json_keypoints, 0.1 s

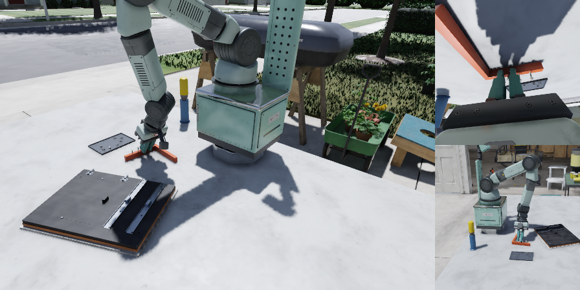R 247 -233 33, -6 -50 -87, 99 -12 0, 13. Camera 778 489 527, -70 -53 -48, -61 79 3
{"arm": {"points": [254.3, -173.4, 137.0, 230.6, -231.0, 33.1, 263.5, -234.9, 33.0]}}

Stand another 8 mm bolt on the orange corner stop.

{"arm": {"points": [253.7, -172.8, 145.9, 230.1, -230.3, 42.0, 262.9, -234.2, 41.9]}}
